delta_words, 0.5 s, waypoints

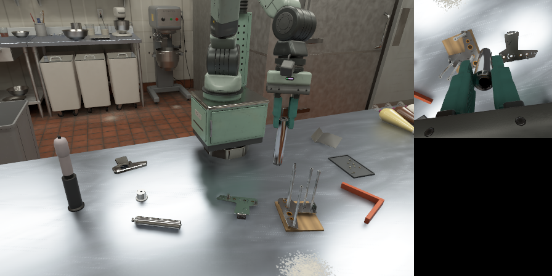R 191 265 629, -2 98 -18, -99 1 14, 24. Camera 579, 1 44 90, 100 -1 0

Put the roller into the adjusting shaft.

R right 32 down 3 away 9 ccw 8 close 10
